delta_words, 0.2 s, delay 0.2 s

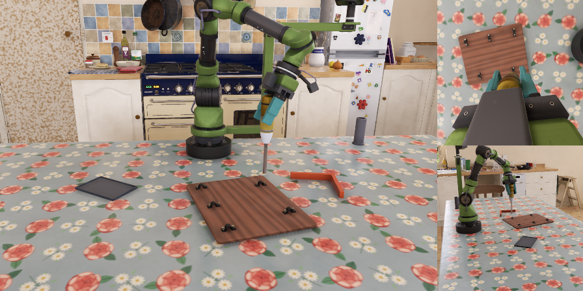R 123 223 940, -43 89 -14, -31 0 95, 41. Camera 433, 0 31 95, 100 -1 0

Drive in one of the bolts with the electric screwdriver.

R right 1 down 15 away 1 close 10
